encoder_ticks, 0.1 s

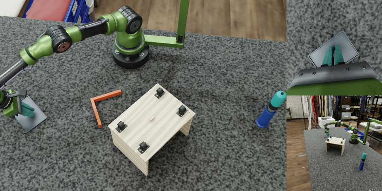R joints 43 68 -12 45 -20 113 -26, 363 -354 20, -18 38 -91, 90 43 0, 10. Camera 894 192 1108, -52 -8 -85, -13 99 -1
2533,2818,1909,2564,1823,3334,1757,10

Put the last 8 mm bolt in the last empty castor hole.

2532,2818,1910,2562,1820,3335,1752,0
